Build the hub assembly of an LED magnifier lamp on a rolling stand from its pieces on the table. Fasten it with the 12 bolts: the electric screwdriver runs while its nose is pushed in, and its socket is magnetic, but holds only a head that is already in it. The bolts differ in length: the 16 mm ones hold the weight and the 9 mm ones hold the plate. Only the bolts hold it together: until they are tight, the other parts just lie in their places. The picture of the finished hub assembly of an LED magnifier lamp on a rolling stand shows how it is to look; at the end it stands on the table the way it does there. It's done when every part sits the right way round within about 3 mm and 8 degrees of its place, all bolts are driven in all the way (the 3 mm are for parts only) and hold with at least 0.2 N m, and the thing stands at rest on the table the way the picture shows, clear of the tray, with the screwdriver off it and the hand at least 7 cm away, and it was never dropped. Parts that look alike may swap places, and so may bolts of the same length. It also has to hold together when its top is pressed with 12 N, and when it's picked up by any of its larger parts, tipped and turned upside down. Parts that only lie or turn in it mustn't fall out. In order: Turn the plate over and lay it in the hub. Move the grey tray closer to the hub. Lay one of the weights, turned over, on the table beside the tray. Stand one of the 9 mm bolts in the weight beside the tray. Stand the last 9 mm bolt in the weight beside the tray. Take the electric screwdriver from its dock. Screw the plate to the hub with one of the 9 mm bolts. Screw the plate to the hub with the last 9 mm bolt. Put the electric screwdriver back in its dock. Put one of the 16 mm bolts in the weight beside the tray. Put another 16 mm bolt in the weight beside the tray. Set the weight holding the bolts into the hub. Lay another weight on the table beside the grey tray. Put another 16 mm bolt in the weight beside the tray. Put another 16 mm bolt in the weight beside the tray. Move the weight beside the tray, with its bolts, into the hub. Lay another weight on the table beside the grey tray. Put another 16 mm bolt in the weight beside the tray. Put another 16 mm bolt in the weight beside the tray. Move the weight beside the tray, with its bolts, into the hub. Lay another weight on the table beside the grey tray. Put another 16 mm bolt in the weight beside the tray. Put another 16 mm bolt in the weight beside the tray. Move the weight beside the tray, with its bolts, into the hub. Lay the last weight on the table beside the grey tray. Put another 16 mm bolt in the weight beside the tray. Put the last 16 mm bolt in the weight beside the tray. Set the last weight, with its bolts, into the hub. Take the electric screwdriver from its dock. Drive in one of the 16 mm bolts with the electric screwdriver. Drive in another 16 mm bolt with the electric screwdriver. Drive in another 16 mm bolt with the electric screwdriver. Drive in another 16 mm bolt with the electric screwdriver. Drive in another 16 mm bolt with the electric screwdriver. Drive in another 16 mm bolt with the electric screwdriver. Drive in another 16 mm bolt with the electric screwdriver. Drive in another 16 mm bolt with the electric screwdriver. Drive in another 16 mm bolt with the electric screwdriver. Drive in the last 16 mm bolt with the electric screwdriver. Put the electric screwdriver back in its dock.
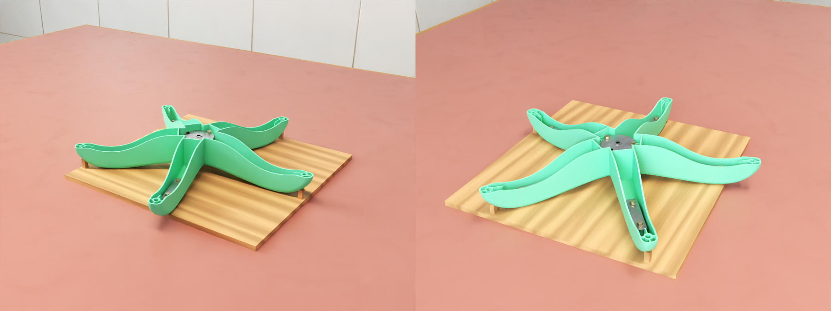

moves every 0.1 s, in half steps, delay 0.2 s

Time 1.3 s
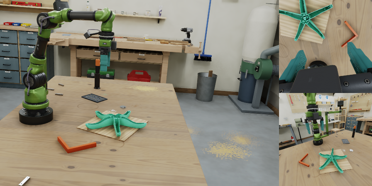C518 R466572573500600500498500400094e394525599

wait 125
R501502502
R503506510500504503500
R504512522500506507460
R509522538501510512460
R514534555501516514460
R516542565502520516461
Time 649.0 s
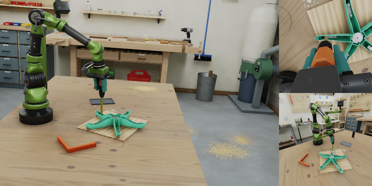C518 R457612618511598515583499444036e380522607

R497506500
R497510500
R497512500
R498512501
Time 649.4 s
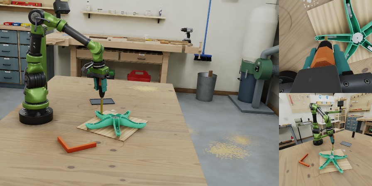C518 R457612618511598515583499444036e380522607

R500512500
R498512501
hold
R495512504
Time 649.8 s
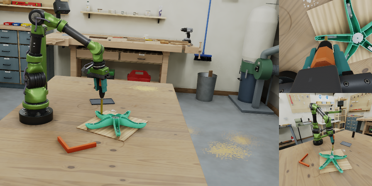C518 R457613618510598514583500444036e381523607

hold
R494512502
R493512500
hold
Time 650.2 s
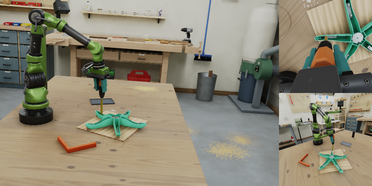C518 R457613618511598514582499443036e381523607

R493512498
R495512496
hold
R498512497
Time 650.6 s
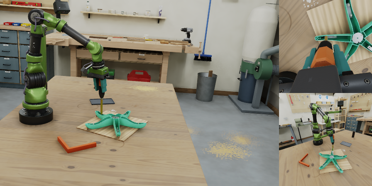C518 R457613618512598514583498444036e380522608

hold
R498512497
R499512498
R497514500
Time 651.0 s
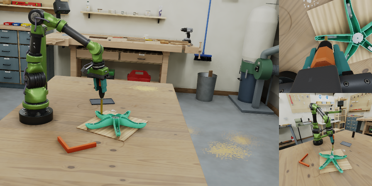C518 R457613617511598515583499444036e380522607

R496516501
hold
hold
hold
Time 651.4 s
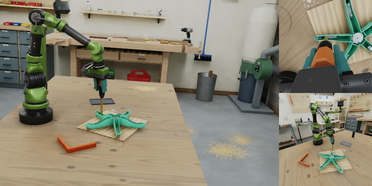C518 R457613617511598515583500444036e381523607

hold
hold
R496518501
hold
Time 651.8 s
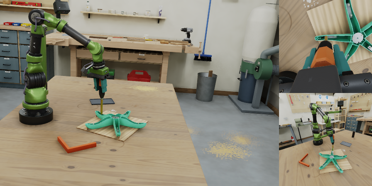C518 R457613617511598515583499444036e381523607

R500498500500500500500
R497498500
hold
hold
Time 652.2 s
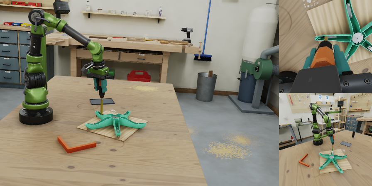C518 R457612617511598515582499443036e380522607

hold
hold
hold
hold
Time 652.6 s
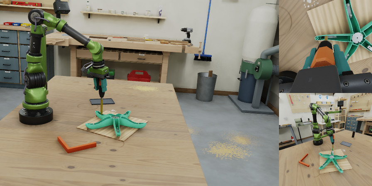C518 R457612617511598515583499444036e380522608

R496504501498500501500
R496506501
hold
hold
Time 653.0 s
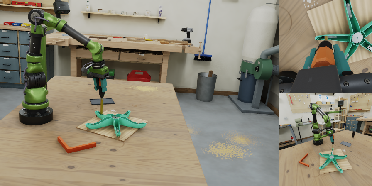C518 R457612618511598515583499444036e380522608

R496504501
hold
hold
hold
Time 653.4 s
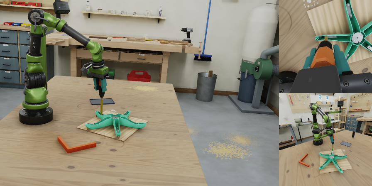C518 R457612618512598515583498444036e380522608

hold
hold
hold
hold
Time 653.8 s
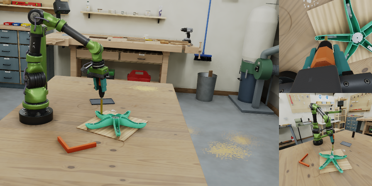C518 R457612618512598514583498444036e379522608

hold
hold
hold
hold
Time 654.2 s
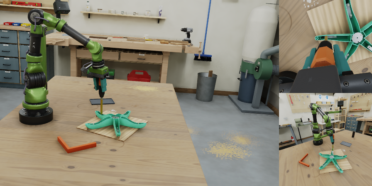C518 R457612618512598514583498444036e379522608

R496500501
R497494502
R500490503498500504500
R504486505
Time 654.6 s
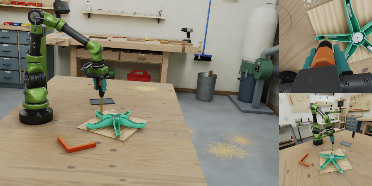C518 R456612618512598514583498444036e379522608

R504484505500500503500
R504484505
R502488503498500501500
hold
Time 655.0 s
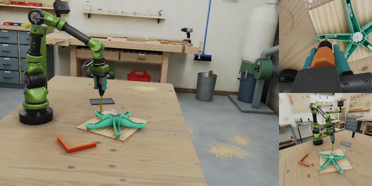C518 R457609619509599513583500444036e380522608

hold
hold
hold
hold
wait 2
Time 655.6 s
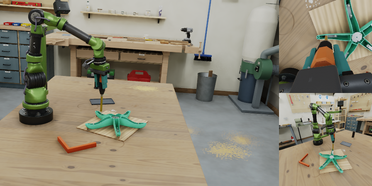C518 R457608619509599513583500444036e380522608

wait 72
R500500500
R499504498
R500508497
R500510497
R499510496
R500506497
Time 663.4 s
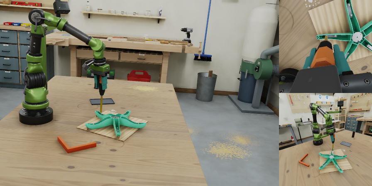C518 R457610619509599513583500444036e380522608

R500504500
R500502500
R500502500
R500504500
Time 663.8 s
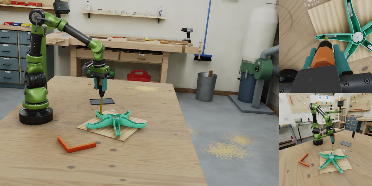C518 R457611618509599513583500444036e381523607

R500508500
R499510498
R497512500
hold
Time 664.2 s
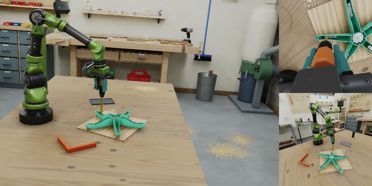C518 R457612618509599513583500444036e381523606

R497510500
hold
R499512498
R496512498
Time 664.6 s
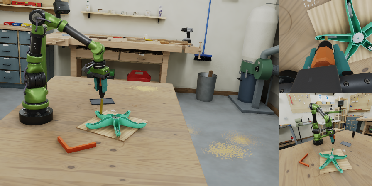C518 R457613618509599513583500444036e382523606

R500498500500500500500
hold
hold
hold
